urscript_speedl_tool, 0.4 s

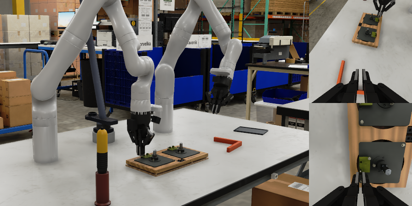R -49 453 1527, 0 100 0, 71 0 -71, 5. L 269 350 1805, -29 81 -51, -87 0 50, 8. Camera 1275, 0 18 98, 100 -1 0

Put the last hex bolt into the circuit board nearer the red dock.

speedl(in_tool([-0.002, 0.000, 0.008, 0.00, 0.00, 0.00]), a=5) # right
rq_move(255) # right
speedl(in_tool([0.000, 0.000, 0.000, 0.00, 0.00, 0.00]), a=5) # left
rq_move(228) # left
